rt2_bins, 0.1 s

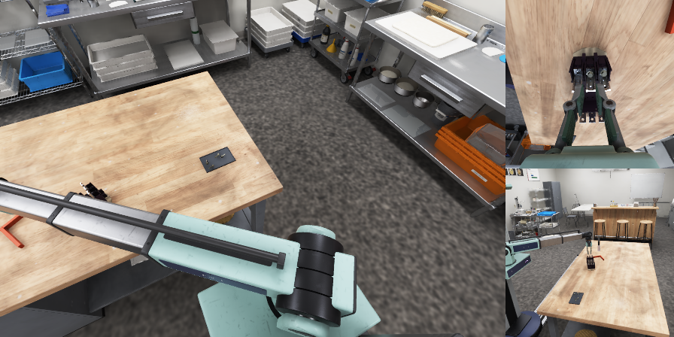R 662 636 144, 8 -18 -98, 94 35 1, 20. Base. Camera 20 138 899, 52 -25 -82, -44 -90 0

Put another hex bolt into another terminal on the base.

0 129 113 130 135 131 128 203 128 128 128
